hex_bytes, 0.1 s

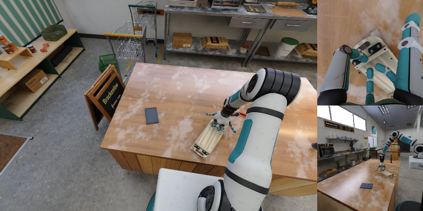R 419 864 499, 0 100 0, -69 1 -73, 26, tips 0 -21 133, 107 -35 134, 12 17 132, -12 17 132, -106 -34 136. Base. Camera 900, 0 78 62, 100 0 0

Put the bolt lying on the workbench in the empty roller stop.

7FA7EE7D08008029C4D34800800800800800800800800800800800800800800800800800800
